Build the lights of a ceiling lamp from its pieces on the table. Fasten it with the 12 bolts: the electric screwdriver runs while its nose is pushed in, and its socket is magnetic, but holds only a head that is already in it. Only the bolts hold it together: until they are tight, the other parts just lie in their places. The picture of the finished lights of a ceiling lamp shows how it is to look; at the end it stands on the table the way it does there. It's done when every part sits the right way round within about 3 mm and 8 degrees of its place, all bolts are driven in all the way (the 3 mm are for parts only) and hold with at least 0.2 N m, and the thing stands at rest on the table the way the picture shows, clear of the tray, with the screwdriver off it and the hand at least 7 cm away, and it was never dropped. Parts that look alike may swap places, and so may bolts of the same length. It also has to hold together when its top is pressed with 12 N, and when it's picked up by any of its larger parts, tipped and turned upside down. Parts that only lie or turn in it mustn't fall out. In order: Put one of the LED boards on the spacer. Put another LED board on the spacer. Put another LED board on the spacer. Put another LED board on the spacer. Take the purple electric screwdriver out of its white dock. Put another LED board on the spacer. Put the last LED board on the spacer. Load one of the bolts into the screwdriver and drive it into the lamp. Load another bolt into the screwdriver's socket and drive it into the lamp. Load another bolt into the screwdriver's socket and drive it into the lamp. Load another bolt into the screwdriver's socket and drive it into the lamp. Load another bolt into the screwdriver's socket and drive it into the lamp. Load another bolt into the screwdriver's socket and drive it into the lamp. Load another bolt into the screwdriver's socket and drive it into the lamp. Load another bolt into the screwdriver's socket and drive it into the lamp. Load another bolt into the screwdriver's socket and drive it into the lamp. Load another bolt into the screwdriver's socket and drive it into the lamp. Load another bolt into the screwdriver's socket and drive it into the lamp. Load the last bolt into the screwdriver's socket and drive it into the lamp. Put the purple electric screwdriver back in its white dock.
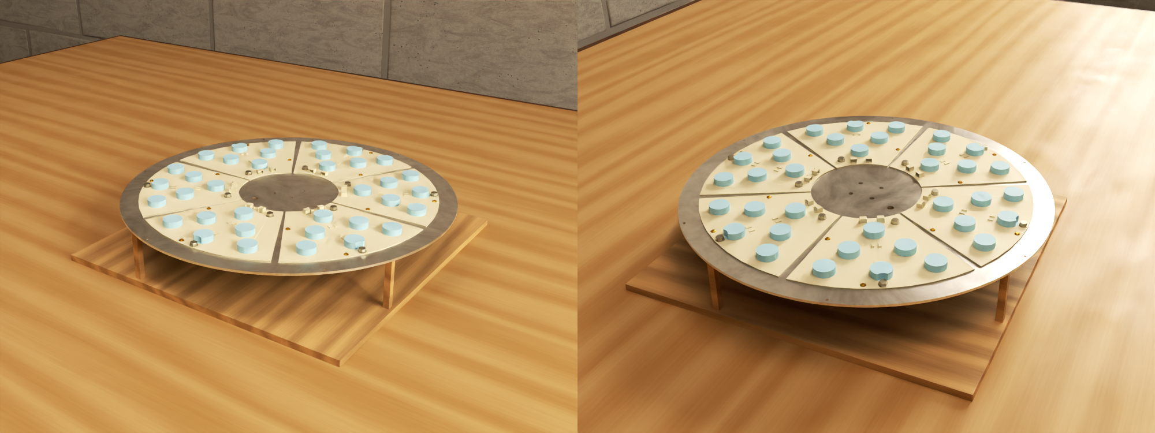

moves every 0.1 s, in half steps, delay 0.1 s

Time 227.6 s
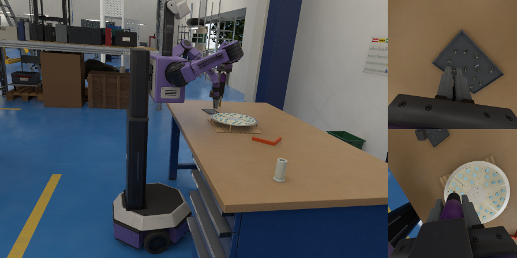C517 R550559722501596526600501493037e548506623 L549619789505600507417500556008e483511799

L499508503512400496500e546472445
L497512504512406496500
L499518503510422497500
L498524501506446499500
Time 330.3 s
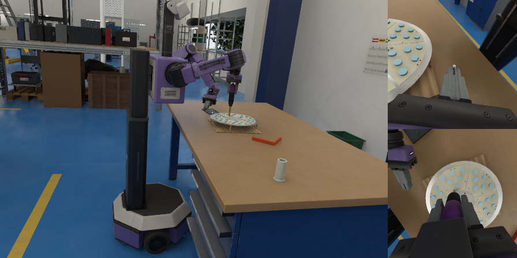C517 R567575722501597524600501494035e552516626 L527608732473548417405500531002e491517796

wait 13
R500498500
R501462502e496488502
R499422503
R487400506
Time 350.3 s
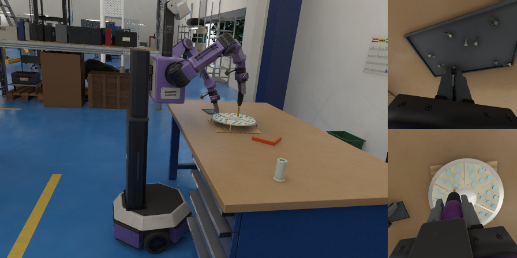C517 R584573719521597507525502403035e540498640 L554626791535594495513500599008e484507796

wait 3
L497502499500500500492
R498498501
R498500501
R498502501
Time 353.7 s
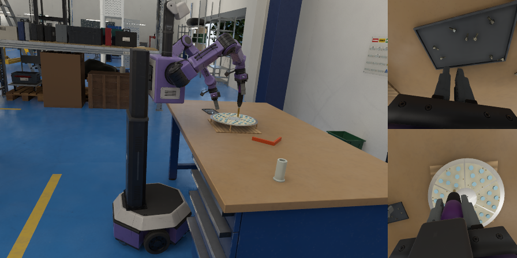C517 R584574719522597507525501403035e540499640 L553620792533594498503501600008e483502793

R502510499 L492492502498406514500
L491496500496402513500
L491496500494402514500e545490424
L490498498491402513500
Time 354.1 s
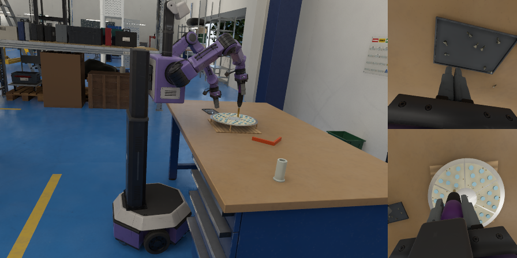C517 R584575719522597507525501403035e541499640 L552618791523597511452501588006e494495775

R500508500 L491500496490402512500
L491502496489402510500
R500508500 L492504493488402508500
L492506493487402506500e521512480
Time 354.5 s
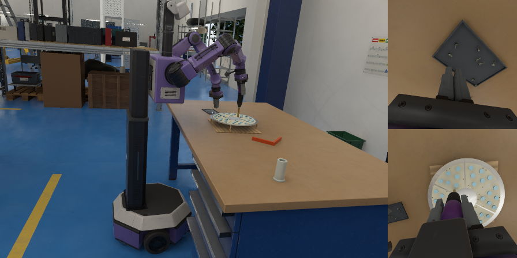C517 R584575719522597507525501403035e541499640 L551618791511598514419501558006e497495769

R500510500 L492510493487404504500
L492518493486410503500
L493526495487422502500
L496532496491446500500
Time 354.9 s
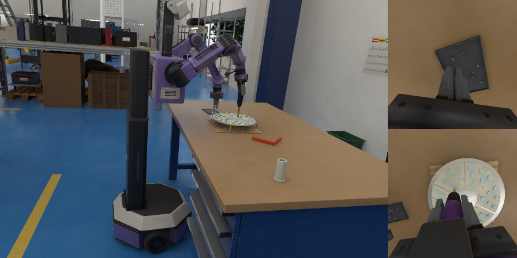C517 R584575719522597507525501403035e541499641 L549619790502599510400501507006e501498766

L496532497496468500500
hold
hold
hold
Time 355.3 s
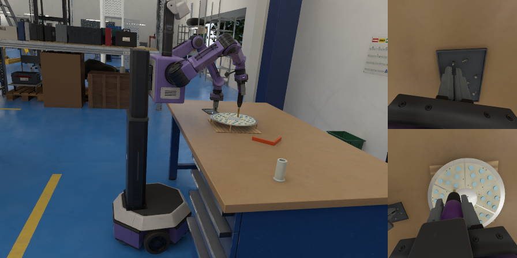C517 R584575719522597507525501403035e541499641 L549623789500600507401500488006e503500766

hold
hold
R500508500
hold
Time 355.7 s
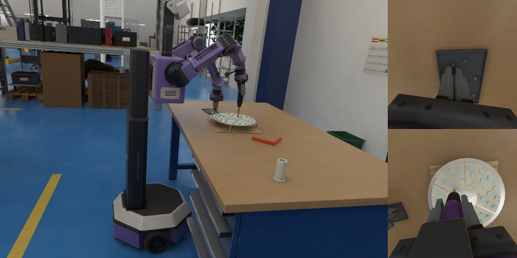C517 R584575719522597507525501403035e541499641 L549624789500600507401501487006e503500766

R500508500
hold
hold
hold
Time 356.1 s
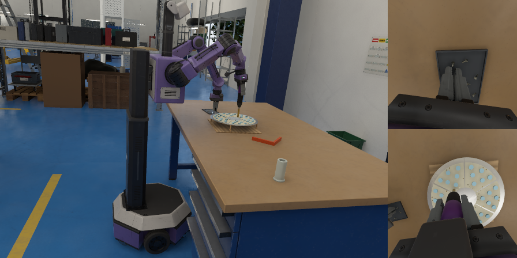C517 R584575719521598506525501403035e541499641 L549624789500600507401501488006e503500766

hold
hold
hold
hold
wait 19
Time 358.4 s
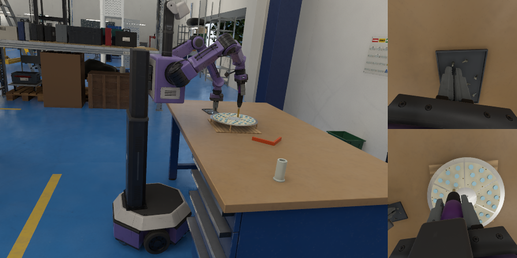C517 R584575719521597506525501403035e541499641 L549624789500600507401501488006e503500766

hold
hold
hold
hold
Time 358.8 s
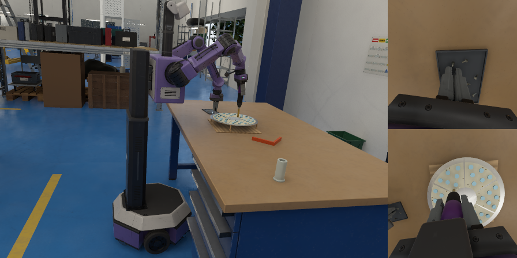C517 R584575719521597506525501403035e541499641 L549624789500600507401501488006e503500766

hold
hold
hold
hold
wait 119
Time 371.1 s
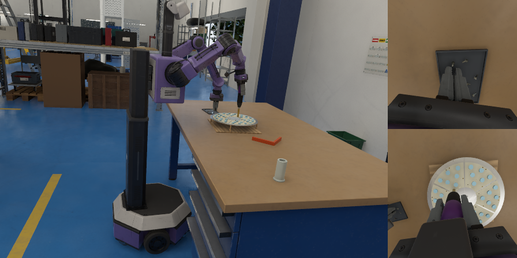C517 R584575719521597506525501403035e541499641 L549624789500600507401501488006e503500766

hold
R503492501 L501504502500498500500
R503452501 L501510502500494500500
R497418504502496499500e487478487 L503514501500490500500
R486404503502482499500 L502518499500488500500
R466412504502464499500 L501516497500488500500
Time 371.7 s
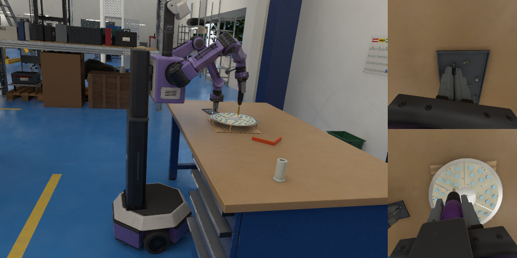C517 R584567720521597507527501404035e539497639 L549626790499600507401500484006e504502766

R447444502500444500500 L499512498
R436468505500430500500 L500508500
R428484507500422500500e512508453 L500506500
R423490507500418500500
